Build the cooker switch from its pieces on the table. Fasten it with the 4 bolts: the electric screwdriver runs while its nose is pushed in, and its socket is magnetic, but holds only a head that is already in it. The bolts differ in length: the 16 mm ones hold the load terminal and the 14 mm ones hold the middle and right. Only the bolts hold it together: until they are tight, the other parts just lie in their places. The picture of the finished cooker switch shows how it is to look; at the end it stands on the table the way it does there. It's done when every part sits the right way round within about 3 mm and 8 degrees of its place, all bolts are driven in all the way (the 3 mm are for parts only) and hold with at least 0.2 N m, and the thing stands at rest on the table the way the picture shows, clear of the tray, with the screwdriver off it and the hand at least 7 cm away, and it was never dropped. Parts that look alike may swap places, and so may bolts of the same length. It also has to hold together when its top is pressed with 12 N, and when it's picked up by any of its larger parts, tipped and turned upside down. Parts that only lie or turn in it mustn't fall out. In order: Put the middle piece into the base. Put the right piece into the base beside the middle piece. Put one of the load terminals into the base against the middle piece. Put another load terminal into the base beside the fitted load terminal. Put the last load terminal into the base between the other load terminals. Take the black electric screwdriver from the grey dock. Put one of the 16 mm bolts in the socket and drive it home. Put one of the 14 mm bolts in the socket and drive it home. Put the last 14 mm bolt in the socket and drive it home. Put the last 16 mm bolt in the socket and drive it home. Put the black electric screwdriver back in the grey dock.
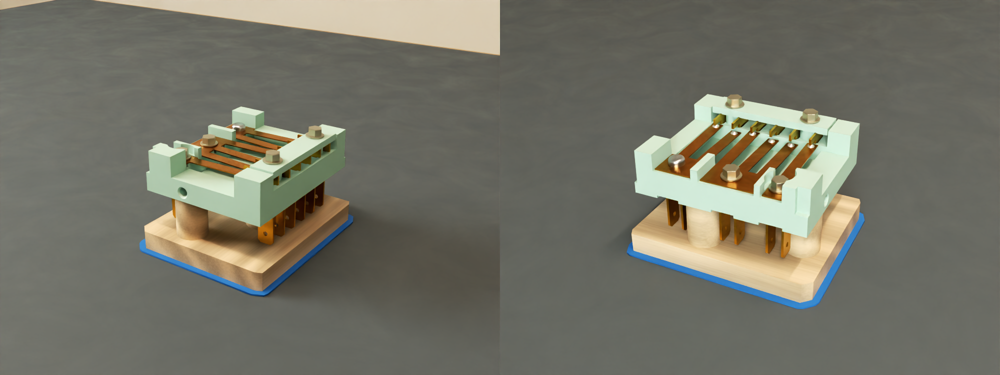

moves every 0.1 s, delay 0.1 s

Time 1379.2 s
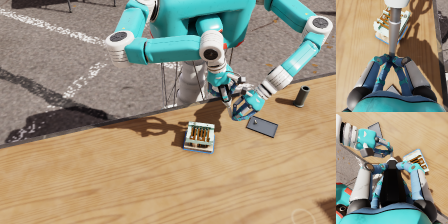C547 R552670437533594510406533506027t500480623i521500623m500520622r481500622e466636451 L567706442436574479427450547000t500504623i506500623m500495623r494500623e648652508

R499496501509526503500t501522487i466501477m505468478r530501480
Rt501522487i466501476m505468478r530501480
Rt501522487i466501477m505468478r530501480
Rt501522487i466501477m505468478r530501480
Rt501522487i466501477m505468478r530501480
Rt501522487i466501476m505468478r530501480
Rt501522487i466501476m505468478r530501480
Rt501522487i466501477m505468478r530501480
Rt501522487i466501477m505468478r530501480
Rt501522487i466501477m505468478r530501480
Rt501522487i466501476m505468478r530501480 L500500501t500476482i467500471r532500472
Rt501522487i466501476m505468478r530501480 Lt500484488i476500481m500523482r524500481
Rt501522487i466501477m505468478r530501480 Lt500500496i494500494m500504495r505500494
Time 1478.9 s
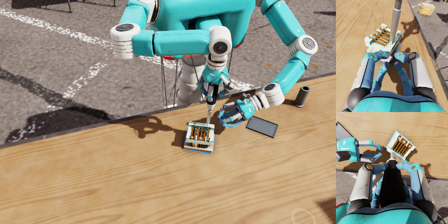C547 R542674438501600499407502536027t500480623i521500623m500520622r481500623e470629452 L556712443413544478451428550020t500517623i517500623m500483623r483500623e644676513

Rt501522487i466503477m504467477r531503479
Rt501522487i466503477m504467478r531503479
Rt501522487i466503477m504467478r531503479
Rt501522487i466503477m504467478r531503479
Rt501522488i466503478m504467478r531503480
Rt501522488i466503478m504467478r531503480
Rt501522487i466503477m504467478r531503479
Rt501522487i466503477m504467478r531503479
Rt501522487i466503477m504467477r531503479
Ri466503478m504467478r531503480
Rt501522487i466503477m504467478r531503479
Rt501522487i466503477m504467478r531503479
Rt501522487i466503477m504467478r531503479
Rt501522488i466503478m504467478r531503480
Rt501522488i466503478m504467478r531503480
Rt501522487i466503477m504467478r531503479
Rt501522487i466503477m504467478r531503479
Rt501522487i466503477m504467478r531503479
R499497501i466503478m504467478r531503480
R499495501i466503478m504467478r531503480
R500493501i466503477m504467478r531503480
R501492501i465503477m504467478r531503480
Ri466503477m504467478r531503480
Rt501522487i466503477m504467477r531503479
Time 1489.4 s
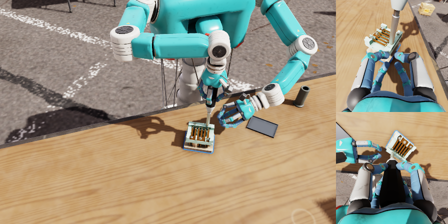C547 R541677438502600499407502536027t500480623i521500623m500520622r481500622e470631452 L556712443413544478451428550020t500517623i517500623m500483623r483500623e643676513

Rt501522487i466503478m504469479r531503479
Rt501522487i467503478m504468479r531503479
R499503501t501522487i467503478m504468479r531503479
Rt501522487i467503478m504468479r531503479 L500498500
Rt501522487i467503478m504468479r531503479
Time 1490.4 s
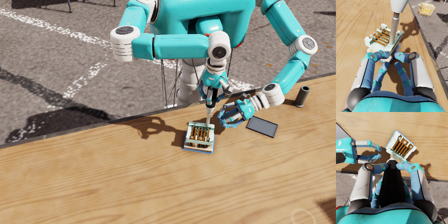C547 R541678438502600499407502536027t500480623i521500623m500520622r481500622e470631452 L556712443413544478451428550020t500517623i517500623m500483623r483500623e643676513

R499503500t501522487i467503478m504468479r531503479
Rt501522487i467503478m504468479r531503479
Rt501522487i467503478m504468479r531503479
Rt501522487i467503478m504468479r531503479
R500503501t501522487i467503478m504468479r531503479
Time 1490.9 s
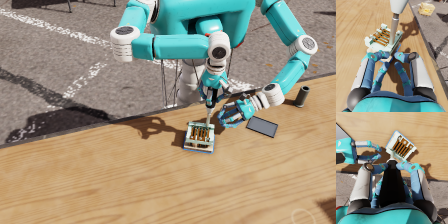C547 R541678438502600499407502536027t500480623i521500623m500520622r481500622e470631452 L556712443413544478451428550020t500517623i517500623m500483623r483500623e643676513

Rt501522487i467503478m504468479r531503479
R499503501t501522487i467503478m504468479r531503479
Rt501522487i467503478m504469479r531503479
R499503500t501522487i467503478m504468479r531503479
Rt501522487i467503478m504468479r531503479
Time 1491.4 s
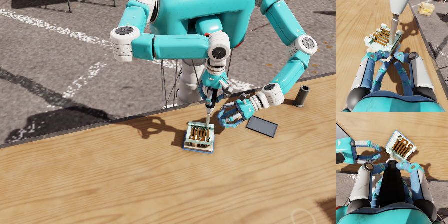C547 R541679438502600498407502536027t500480623i521500623m500520622r481500622e470632451 L556712443413544478451428550020t500517623i517500623m500483623r483500623e643676513

R499503501t501522487i467503478m504468479r531503479
Rt501522487i467503478m504469479r531503479
R499503501t501522487i467503478m504468479r531503479
Rt501522487i467503478m504468479r531503479
R499504501t501522487i467503478m504468479r531503479
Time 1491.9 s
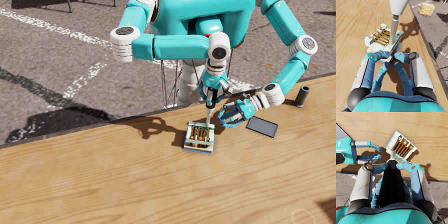C547 R542679438502600498407502536027t500480623i521500623m500520622r481500622e470632451 L556712443413544478451428550020t500517623i517500623m500483623r483500623e643676513

Rt501522487i467503478m504469479r531503479
Rt501522487i467503478m504469479r531503479
Rt501522487i467503478m504469479r531503479
Rt501522488i467503479m504469480r531503480
Rt501522487i467503478m504469480r531503479
Rt501522487i467503478m504469480r531503479
Rt501522487i467503478m504469480r531503479
Rt501522487i467503478m504469480r531503479
Rt501522487i467503478m504469480r531503479
Rt501522487i467503478m504469480r531503479
Rt501522487i467503478m504469480r531503479
Rt501522487i467503478m504469480r531503479
Rt501522487i467503478m504469480r531503479
Rt501522487i467503478m504469480r531503479
Rt501522487i467503478m504469480r531503479
Rt501522487i467503478m504469480r531503479
Rt501522487i467503478m504469480r531503479
Rt501522487i467502478m504469480r531503479
Rt501522487i467502478m504469480r531503479
Rt501522487i467502478m504469480r531503479
Rt501522487i467502478m504469480r531503479
Rt501522487i467502478m504469480r531502479
Rt501522487i467502478m504469480r531502479
Rt501522487i467502478m504469480r531502479
Rt501522487i467502478m504469480r531502479
R499502500t501522487i467502478m504469480r531502479
R499500500t501522487i467502478m504469480r531502479
R499498501t501522487i467502478m504469480r531502479
R499497501t501522487i467502478m504469480r531502479
R499496500t501522487i467502478m504468479r531502479
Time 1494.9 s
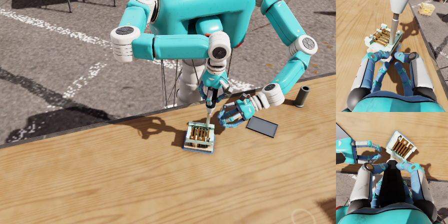C547 R541678438502600499407502536027t500480622i521500623m500520622r481500622e470631451 L556712443413544478451428549020t500517623i517500623m500483623r483500623e643676513

R499495500t501522487i467502478m504468479r531502479
R500493501t501523487i467502478m504468479r531502479
R500490501t501522487i466502478m504468478r531502479
Rt501522487i466502478m504468478r531502479
Rt501522487i467502478m504468478r531502479
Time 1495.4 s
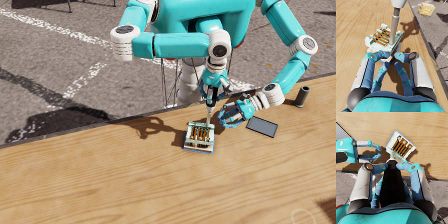C547 R541676438501600499407502536027t500480622i521500623m500520622r481500622e470630452 L556712443413544478451428549020t500517623i517500623m500483623r483500623e644676513

Rt501522487i466502478m504468478r531502479
R500497501t501522487i466502477m504468478r531502479
Rt501522487i466502477m504468478r531502479
Rt501522487i466502478m504468478r531502479
Rt501522487i466502478m504468478r531502479
Rt501522488i466502478m504468479r531502480
Rt501522487i466502477m504468478r531502479
Rt501522487i466502477m504468478r531502479
Rt501522487i466502477m504468478r531502479
Rt501522488i466502478m504468479r531502480
Rt501522488i466502478m504468479r531502480
Rt501522487i466502477m504468478r531502479
Rt501523487i466502477m504468478r531502479
Rt501523487i466502477m504468478r531502479
Rt501522487i466502477m504468478r531502479
Rt501522487i466502477m504468478r531502479
Rt501522487i466502477m504468478r531502479
Rt501523487i466502477m504468478r531502479
Rt501523487i466502477m504468478r531502479
Rt501522487i466502477m504468478r531502479
Rt501522487i466502477m504468478r531502479
Rt501522487i466502477m504468478r531502479
Rt501523487i466502477m504468478r531502479
Rt501523487i466502477m504468478r531502479
Rt501522487i466502477m504468478r531502479
Rt501522487i466502477m504468478r531502479
Rt501522487i466502477m504468478r531502479
Rt501523487i466502477m504468478r531502479
Rt501523487i466502477m504468478r531502479
Rt501522487i466502477m504468478r531502479
Rt501522487i466502477m504468478r531502479
Rt501522487i466502477m504468478r531502479
Rt501523487i466502477m504468478r531502479
Rt501523487i466502477m504468478r531502479
Rt501522487i466502477m504468478r531502479
Rt501522487i466502477m504468478r531502479
Rt501522487i466502477m504468478r531502479
Rt501523487i466502477m504468478r531502479
Rt501523487i466502477m504468478r531502479
Rt501522487i466502477m504468478r531502479
Rt501522487i466502477m504468478r531502479
Rt501522487i466502477m504468478r531502479
Rt501523487i466502477m504468478r531502479
Rt501523487i466502477m504468478r531502479
Rt501522487i466502477m504468479r531502479
Rt501522487i466502477m504468479r531502479
Rt501522487i466502477m504468478r531502479
Rt501522487i466502477m504468478r531502479
Rt501522487i466502477m504468478r531502479
Rt501522487i466502477m504468479r531502479
Rt501522487i466502477m504468479r531502479
Rt501522487i466502477m504468479r531502479
Rt501522487i466502477m504468478r531502479
Rt501522487i466502477m504468478r531502479
Rt501522487i466502477m504468479r531502479
Rt501522487i466502477m504468479r531502479
Rt501522487i466502477m504468479r531502479
Rt501522487i466502477m504468479r531502479
Rt501522487i466502477m504468479r531502479
Rt501522487i466502477m504468479r531502479
Rt501522487i466502477m504468479r531502479
Rt501522487i466502477m504468479r531502479
Rt501522487i466502477m504468479r531502479
Rt501522487i466502477m504468479r531502479
Rt501522487i466502477m504468479r531502479
R499493501t501522487i466502477m504468479r531502479 L499494501
R499487501t501522487i466502477m504468479r531502479 L499487501
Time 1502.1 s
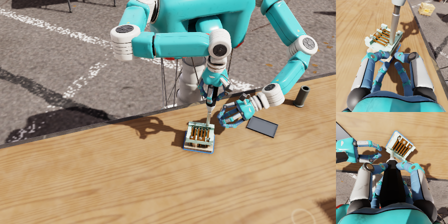C547 R541676438501600499407502536027t500480623i521500623m500520622r481500622e470630452 L556712443413544478451428549020t500517623i517500623m500483623r483500623e643676513

R500481501t501522487i466502477m504468479r531502479 L503479503
R500477502t501522487i466502477m504468479r531502479 L508473506
R500478502t501522487i466502477m504468479r531502479 L513470509
R500483501t501522487i466502477m504468479r531502479 L515472511
R500489501t501522487i466502477m504468479r531502479 L515479510
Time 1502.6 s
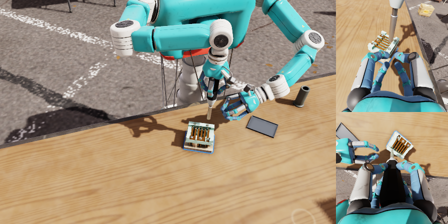C547 R541667438501600499407502536027t500480623i521500623m500520622r481500622e470626452 L559701445413544478451428549020t500517623i517500623m500483623r483500623e650670514

R500494501t501522487i466502477m504468479r531502479 L513487508
Rt501522487i466502477m504468479r531502479 L507494505
Rt501522487i466502477m504468479r531502479
Rt501522487i466502477m504468479r531502479
Rt501522487i466502477m504468479r531502479
Rt501522488i466502477m504468479r531502479
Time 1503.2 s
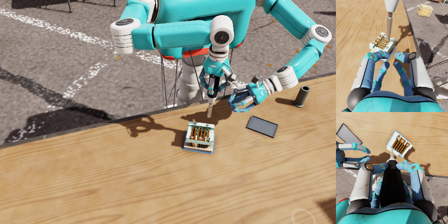C547 R541665438501600499407502536027t500480623i521500623m500520622r481500622e471625452 L564695448413544478451428549020t500517623i517500623m500483623r483500623e655666517

Rt501522488i466502477m504468479r531502479
Rt501522487i466502477m504468479r531502479
Rt501522487i466502477m504468479r531502479
Rt501522487i466502477m504468479r531502479
R501497501500499500500t501522487i466502477m504468479r531502479 L502498502 B495500505
R506497502500498500500t501522487i466502477m504468479r531502479 L506498503500499500500 B485500516
R514496505500497500500t501522487i466502477m504468479r531502479 L512497507500497500500 B473500529
R520495507499496500500t501522487i466502477m504468479r531502479 L518497509499495500500 B462500540
R523496506499495500500t501522487i466502477m504468479r531502479 L521498510499495500500 B452500552
